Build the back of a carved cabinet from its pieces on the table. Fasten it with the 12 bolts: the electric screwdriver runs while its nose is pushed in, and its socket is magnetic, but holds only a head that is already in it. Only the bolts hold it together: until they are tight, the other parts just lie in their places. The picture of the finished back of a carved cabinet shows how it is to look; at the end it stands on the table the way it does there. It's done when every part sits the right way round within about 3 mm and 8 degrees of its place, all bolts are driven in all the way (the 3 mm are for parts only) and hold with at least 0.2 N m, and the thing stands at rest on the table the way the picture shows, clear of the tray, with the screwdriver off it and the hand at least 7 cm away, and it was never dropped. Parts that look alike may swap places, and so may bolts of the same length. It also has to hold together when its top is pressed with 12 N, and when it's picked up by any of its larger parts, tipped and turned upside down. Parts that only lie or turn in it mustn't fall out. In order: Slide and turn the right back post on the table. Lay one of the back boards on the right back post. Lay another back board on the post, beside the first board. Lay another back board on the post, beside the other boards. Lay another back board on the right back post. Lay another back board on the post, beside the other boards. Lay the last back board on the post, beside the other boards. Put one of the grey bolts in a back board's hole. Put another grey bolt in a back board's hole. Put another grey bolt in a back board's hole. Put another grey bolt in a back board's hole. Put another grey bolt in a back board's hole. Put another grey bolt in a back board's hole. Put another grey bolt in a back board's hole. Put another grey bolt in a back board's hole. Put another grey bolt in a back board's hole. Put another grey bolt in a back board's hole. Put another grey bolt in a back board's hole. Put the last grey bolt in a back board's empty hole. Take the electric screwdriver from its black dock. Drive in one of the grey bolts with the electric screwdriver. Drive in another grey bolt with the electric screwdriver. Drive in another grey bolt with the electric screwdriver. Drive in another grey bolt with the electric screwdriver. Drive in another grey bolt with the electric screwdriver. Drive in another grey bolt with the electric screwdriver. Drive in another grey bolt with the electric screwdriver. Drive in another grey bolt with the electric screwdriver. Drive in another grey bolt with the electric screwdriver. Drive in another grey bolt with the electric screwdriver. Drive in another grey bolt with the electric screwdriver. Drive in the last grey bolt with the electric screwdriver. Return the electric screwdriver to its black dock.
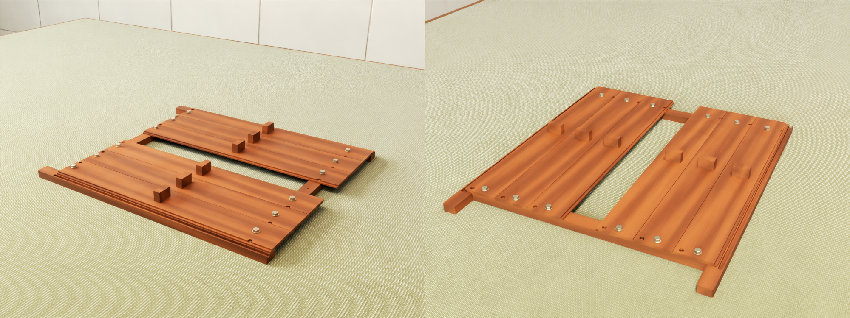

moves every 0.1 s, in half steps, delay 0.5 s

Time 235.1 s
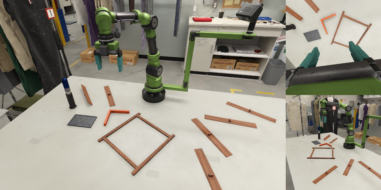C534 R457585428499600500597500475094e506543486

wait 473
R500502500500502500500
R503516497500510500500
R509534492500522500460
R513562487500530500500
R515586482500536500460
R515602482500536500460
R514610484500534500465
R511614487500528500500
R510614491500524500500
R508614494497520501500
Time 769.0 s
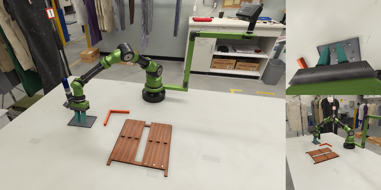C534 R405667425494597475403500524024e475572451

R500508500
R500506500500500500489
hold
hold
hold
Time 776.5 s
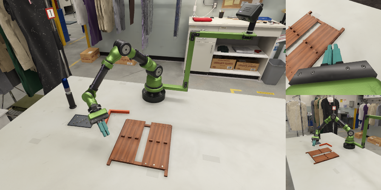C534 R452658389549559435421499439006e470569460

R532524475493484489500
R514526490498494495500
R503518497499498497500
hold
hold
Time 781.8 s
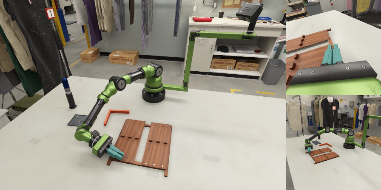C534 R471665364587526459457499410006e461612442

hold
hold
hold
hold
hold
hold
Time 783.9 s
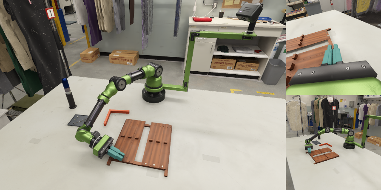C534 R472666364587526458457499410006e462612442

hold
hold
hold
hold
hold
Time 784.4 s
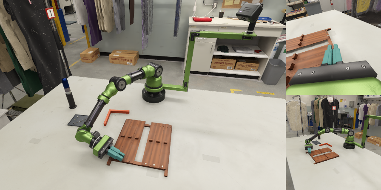C534 R472666364587526458457499410006e462612442

hold
hold
R500500500500500500518
hold
hold
hold
R500500500
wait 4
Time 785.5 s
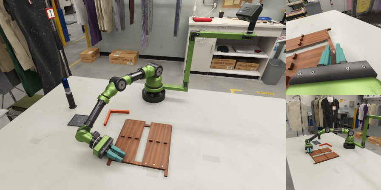C534 R472666364587526458457499410024e462613442

hold
hold
hold
hold
hold
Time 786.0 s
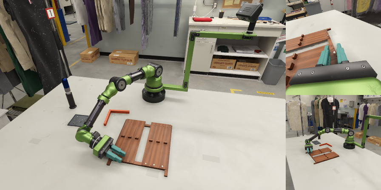C534 R472666364587526458457499410024e462613442

hold
hold
hold
hold
hold
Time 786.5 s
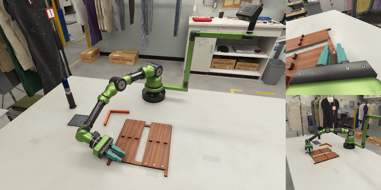C534 R472666364587526458457499410024e462613442

hold
hold
hold
hold
hold
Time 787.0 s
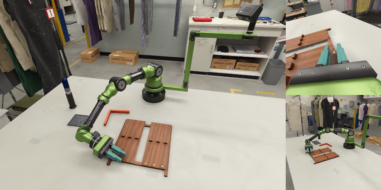C534 R472666364587526458457499410024e462613442

hold
hold
hold
hold
hold
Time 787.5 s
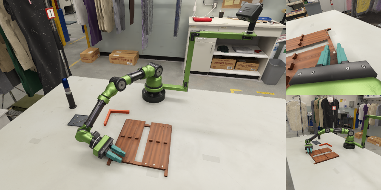C534 R472666364587526458457499410024e462613442

hold
hold
hold
hold
hold
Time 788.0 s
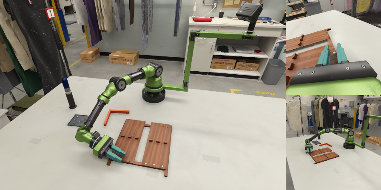C534 R472666364587526458457499410024e462613442

hold
hold
hold
hold
hold
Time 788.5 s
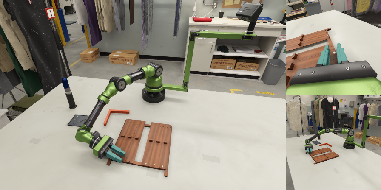C534 R472666364587526458457499410024e462613442

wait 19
R500494500501500503500
R499476502502498505500
R496464507507494515500
R488464517515486537500
R480474527521478556500
R474488533522472565500
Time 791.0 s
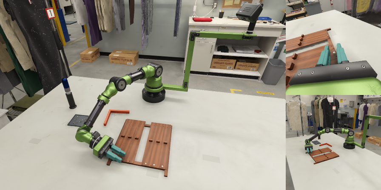C534 R472666364587526458457499410024e462613442

R467500540521470569500
R462504544516466569500
R458506549510462569500
R453508556504456567500
R447506567500450561500
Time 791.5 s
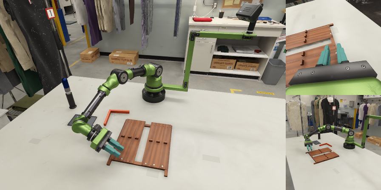C534 R469659367581551470466499406024e466599441

R438506576494442553500
R432506580492436542500
R430504582493434527500
R429502583495432513500
R427500583501430503500
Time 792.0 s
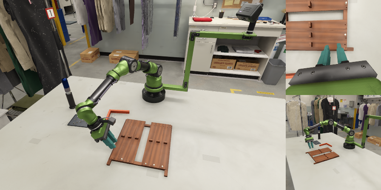C534 R459660379539592498499498400024e480581440

R425498582505428498500
R423498581506428496500
R424498580506428496500
R424500580501430498500
R432504576495436502500
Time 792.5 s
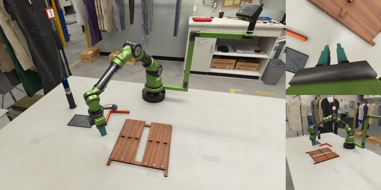C534 R441661400506600503554499416024e483567450

R447516562488448504500
R464526543489462502500
R480530523491480501500
R491526508496492501500
R497516501
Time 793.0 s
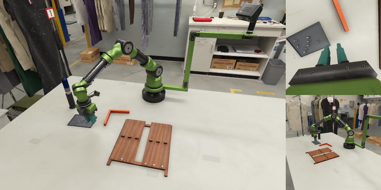C534 R421661422504600509594500467024e471567460

hold
hold
hold
hold
hold
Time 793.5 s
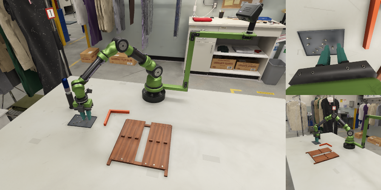C534 R412666432500600502600500496024e466567468

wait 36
R499500502500500500487
R499504504500502500500
R496508505500504500500
R497512503502506501500
R497512503
R499512502
R499512502
R500510500
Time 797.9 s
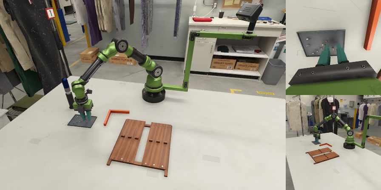C534 R412667432500600502600501495023e466567468

R501510498
R501508498
R500506500500500500489
R500504500
hold
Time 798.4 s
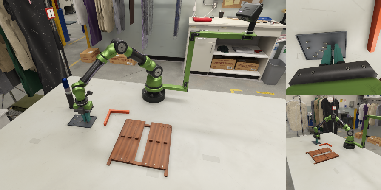C534 R411670433499600503600501493011e464569467

hold
hold
hold
hold
hold
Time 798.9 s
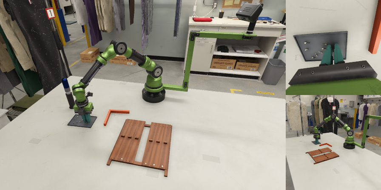C534 R411672433499600503600501493010e464570467

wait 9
R500502500500500500515
R500502500500500500505
hold
hold
hold
hold
hold
hold
hold
hold
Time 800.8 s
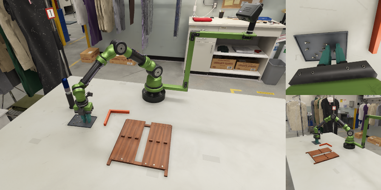C534 R411672433499600503600501493021e464570467

hold
hold
R499504502500500500489
hold
hold
hold
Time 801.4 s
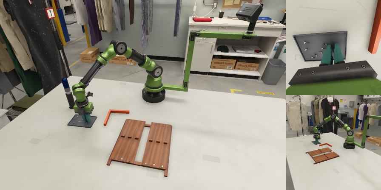C534 R411672433500600503600501493011e464570467

hold
hold
hold
hold
hold
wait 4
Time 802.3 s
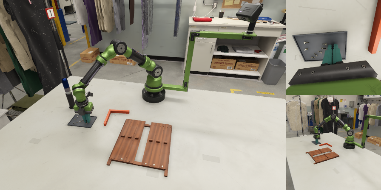C534 R411672433500600502600500493006e464570467

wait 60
R497502501
R500488500502502501500
R505468498504506501500
R523450483509520499500
R543446466516536495500
R564460448524552491500
R577478437529564489500
R582492433529570484500
R580494432527572482500
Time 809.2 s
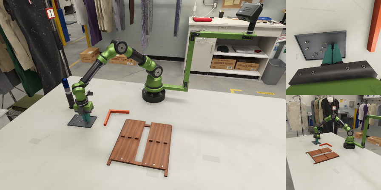C534 R412669433499600503600501491006e465568467

R578496432524572479500
R578496432521570476500
R578498434516570472500
R575496431513572469500
R573494430507572467500
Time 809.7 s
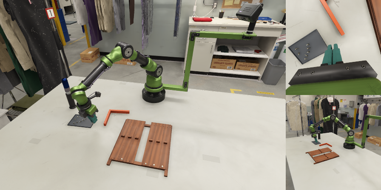C534 R428661419514597521583500445006e473571453

R569492429503572467500
R569492429499572466500
R570494427497572467500
R570494427492572468500e529462502
R571496429487572470500
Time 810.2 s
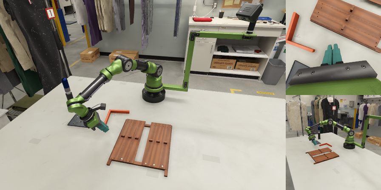C534 R449660401550585517532500405006e472585443

R572496432482570473500
R571496436481568475500
R561504447483560481500
R548514459486548487500
R527524476492530493500
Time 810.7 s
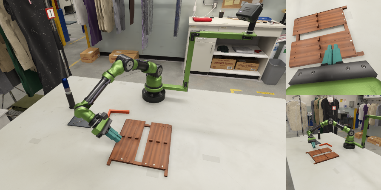C534 R468658382572565476468500405006e474582443

R512528489497514497500
R505520498
hold
hold
hold
